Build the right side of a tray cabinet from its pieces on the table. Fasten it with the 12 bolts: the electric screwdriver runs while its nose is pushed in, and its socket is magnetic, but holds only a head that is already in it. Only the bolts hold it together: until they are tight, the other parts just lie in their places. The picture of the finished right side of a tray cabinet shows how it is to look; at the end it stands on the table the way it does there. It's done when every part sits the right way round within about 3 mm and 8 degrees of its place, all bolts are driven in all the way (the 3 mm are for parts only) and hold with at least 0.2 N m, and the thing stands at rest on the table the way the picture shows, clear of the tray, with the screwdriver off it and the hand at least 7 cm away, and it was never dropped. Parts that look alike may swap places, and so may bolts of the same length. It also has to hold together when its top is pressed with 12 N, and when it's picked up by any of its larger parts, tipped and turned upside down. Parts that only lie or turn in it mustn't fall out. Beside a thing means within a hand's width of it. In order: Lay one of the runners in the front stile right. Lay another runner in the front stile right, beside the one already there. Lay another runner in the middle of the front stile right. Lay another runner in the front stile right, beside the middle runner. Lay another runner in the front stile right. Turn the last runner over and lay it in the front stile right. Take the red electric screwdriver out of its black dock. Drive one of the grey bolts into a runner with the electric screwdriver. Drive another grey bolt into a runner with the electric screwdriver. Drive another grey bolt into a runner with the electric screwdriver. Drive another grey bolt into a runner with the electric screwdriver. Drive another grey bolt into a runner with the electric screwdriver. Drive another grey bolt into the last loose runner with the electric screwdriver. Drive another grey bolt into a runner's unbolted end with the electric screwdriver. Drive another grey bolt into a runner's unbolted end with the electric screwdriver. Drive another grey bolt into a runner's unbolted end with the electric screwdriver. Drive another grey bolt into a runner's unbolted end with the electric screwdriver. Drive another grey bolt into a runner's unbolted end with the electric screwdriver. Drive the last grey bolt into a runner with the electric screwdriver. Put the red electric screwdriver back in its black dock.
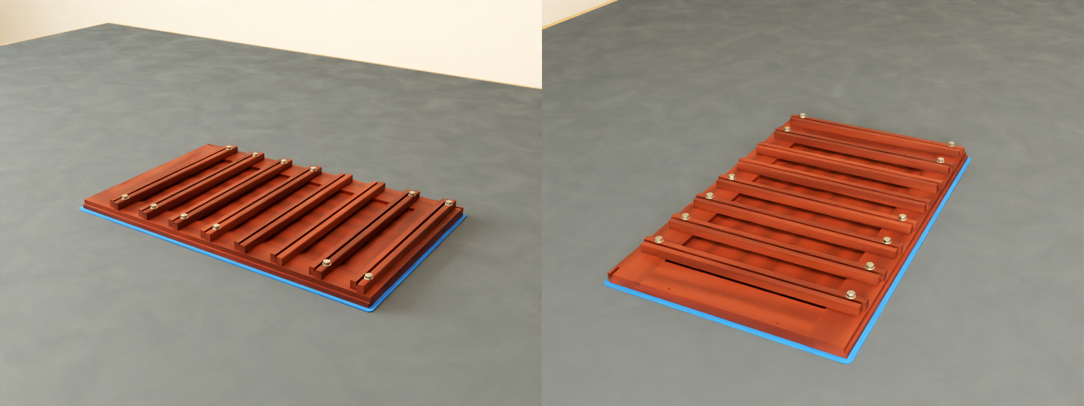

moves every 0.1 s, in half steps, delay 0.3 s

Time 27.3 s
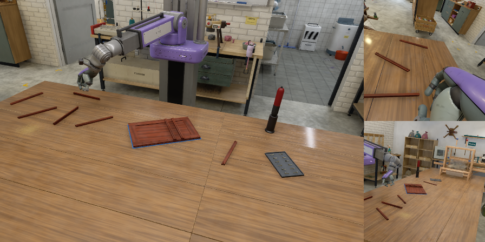C531 R380634540487593466427514567006t517530604i518566605m506536587r491532578l482532570e424581561

R460506505499460501500
R463506505499460501500
R467506506500460500500
R473506509500460500500
R476508512499460501500
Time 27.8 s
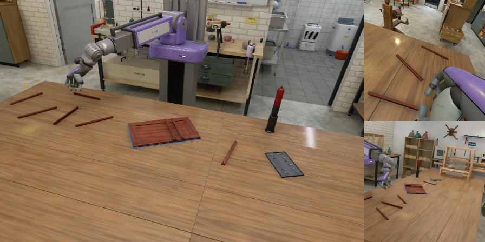C531 R369635540500593464407513535006t517530604i518566605m506536587r491532578l482532570e412582571

R480508514499460501500
R481508515500462500500
R484508518499462499500
R485512522497460500500
R490514527499460501500
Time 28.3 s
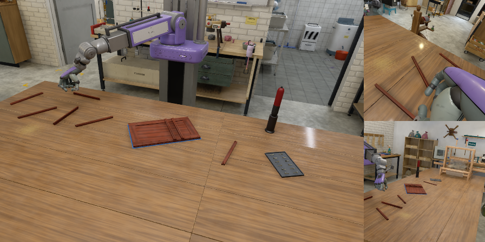C531 R364637542510593466401513506006t517530604i518566605m506536587r491532578l482532570e405584578

R492512530500460500500
R494512531500460500500
R498514532500460500500
R502516537500460500500
R505514540500460500500
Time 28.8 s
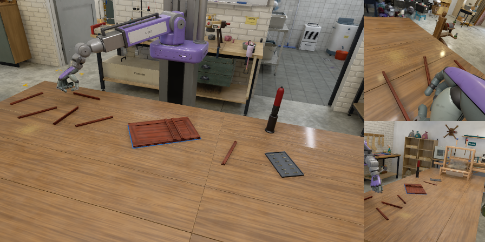C531 R361641549523593471406513469006t517530604i518566605m506536587r491532578l482532570e395587591

R505514543500460500500
R506514544500460500500
R508516548500462500500
R508520554500460500500
R509522558501460499500
